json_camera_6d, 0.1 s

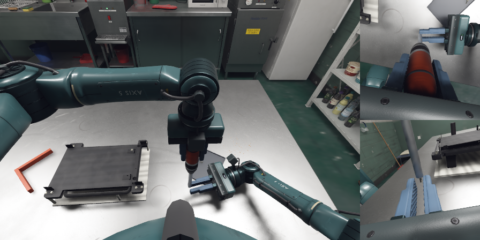R 41 218 557, -97 18 -18, -26 -67 69, 12. L 31 87 429, 0 72 70, 100 -2 2, 34. Base. Head 0 44. Camera 1377, 0 -72 -69
{"right": {"position": [0.041, 0.218, 0.557], "rotation": [-0.003, -0.716, -0.698, -0.260, -0.674, 0.692], "gripper": 0.012}, "left": {"position": [0.031, 0.087, 0.429], "rotation": [-0.026, -0.698, 0.716, 1.000, -0.018, 0.019], "gripper": 0.034}, "base": [0.000, 0.000, 0.000], "head": [0.001, 0.767]}

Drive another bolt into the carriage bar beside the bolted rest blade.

{"right": {"position": [0.054, 0.211, 0.560], "rotation": [-0.010, -0.728, -0.686, -0.264, -0.660, 0.704], "gripper": 0.012}, "left": {"position": [0.026, 0.077, 0.424], "rotation": [-0.026, -0.694, 0.719, 1.000, -0.017, 0.019], "gripper": 0.024}, "base": [0.000, 0.000, 0.000], "head": [0.001, 0.766]}
